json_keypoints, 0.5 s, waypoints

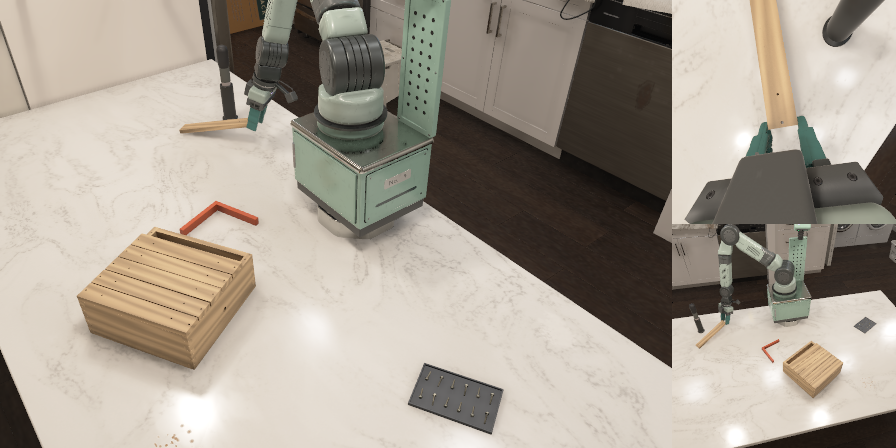R 11 -446 67, 18 -23 -96, -81 -59 -1, 38. Camera 762 914 913, -48 -62 -62, -79 61 0
{"arm": {"points": [-10.1, -418.2, 181.6, 34.6, -429.2, 67.1, -12.1, -463.2, 66.6]}}

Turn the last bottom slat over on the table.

{"arm": {"points": [6.0, -441.3, 142.7, 29.8, -426.8, 22.8, -14.6, -458.9, 22.7]}}
